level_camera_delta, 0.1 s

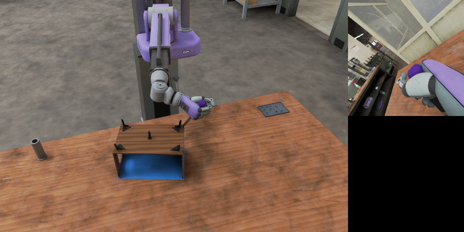R 141 707 909, 95 13 27, 24 19 -95, 0, tips 36 65 102, 19 31 74, 6 29 74, -8 26 70, -21 27 70. Base. Camera 1031, -2 64 77, 100 3 0

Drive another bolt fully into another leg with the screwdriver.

R500500500500500501500t498506496i501499484m500500499r499503484l503500483
